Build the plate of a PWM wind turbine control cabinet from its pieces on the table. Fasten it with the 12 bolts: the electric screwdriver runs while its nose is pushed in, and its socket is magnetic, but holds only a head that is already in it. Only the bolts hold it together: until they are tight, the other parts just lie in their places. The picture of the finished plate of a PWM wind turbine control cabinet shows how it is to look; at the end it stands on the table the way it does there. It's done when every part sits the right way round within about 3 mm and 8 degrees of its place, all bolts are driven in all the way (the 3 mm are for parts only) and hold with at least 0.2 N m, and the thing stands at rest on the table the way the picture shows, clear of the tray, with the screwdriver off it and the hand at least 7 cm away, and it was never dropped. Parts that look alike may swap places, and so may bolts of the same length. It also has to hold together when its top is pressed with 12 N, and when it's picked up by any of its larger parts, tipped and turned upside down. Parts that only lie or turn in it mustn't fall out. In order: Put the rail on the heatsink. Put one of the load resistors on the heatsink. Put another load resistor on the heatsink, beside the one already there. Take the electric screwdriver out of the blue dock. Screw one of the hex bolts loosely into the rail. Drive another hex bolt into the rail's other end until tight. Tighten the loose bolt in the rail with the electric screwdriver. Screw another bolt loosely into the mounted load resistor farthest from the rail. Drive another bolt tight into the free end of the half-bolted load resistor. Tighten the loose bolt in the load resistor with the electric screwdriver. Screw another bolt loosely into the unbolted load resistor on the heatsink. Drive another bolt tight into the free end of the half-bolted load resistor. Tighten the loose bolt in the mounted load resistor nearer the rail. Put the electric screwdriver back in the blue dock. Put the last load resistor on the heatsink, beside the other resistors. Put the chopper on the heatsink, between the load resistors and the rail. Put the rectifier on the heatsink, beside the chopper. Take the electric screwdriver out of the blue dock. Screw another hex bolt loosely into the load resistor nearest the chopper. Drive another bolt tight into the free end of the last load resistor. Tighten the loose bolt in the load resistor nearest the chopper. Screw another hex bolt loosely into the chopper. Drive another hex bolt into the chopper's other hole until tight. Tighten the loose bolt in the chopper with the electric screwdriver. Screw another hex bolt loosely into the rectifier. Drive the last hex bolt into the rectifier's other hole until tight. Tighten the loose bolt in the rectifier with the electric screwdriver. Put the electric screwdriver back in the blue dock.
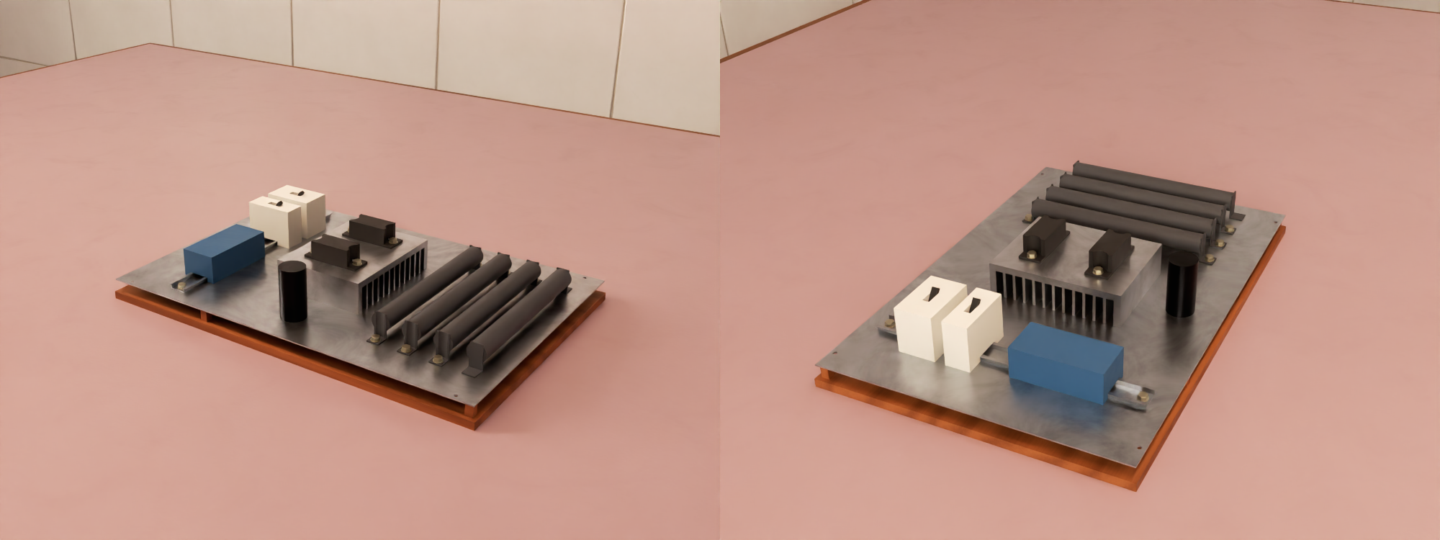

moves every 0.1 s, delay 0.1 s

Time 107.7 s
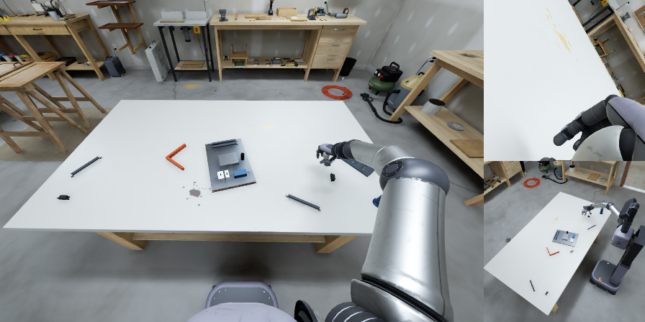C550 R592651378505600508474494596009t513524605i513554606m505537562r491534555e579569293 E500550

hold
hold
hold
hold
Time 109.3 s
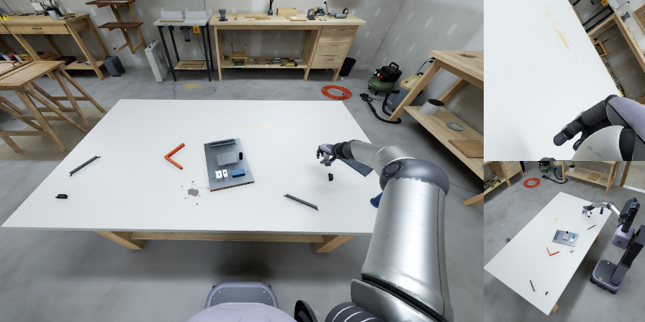C550 R593651378506600507474494597009t513524605i513554606m505537562r491534555e580570293 E500550

R496500491500503500500t500498500
R491501483499507501500
R484502470498513501500
R479503458497518502500
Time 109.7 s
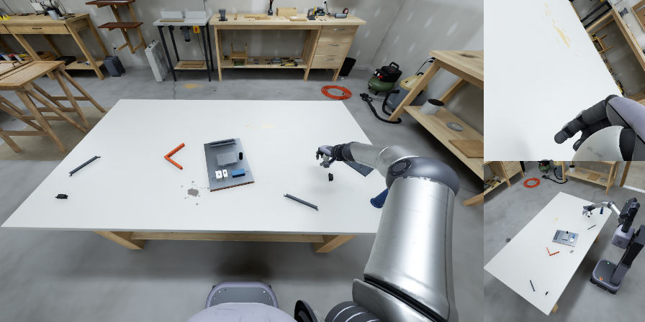C550 R592651375505600507479495598012t513522605i513557606m505537562r491534555e581567292 E500550

R474505448496522502500
R472506442496524503500
R470506440495525503500
R469505440495525503500
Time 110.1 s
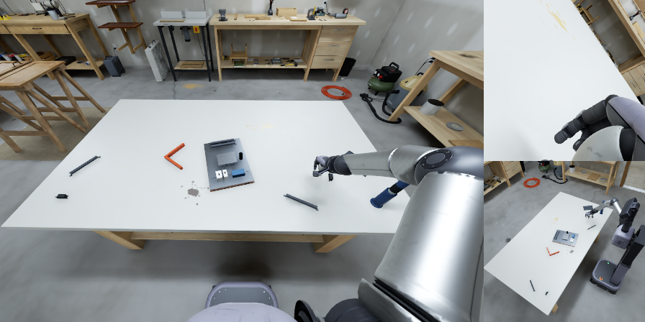C550 R584653359504600503502497600012t513522605i513557606m505537562r491534555e583556287 E500550

R468504442495525502500e498479489
R469504443495525502500
R473504449495523502500
R477504456496519502500
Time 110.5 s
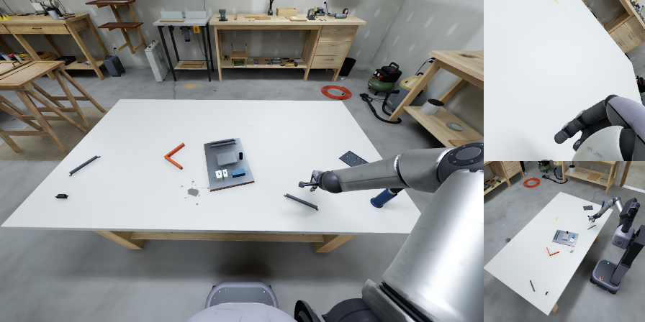C550 R574654341500600498530502595012t513522605i513557606m505537562r491534555e583548283 E500550

R484503468497514501500
R489502480
R494500490499504500500
hold
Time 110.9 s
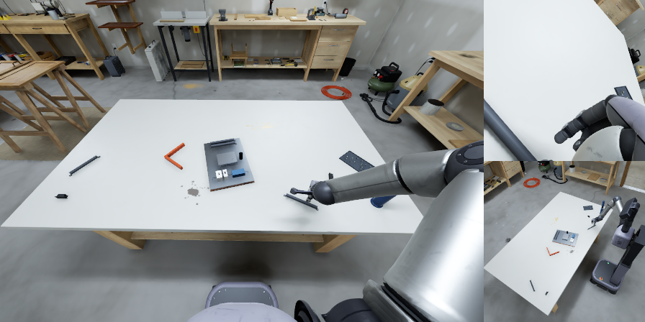C550 R569655331498600495544505590012t513522605i513557606m505537562r491534555e583546282 E500550

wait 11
R499500499
hold
R498502500
R496507502
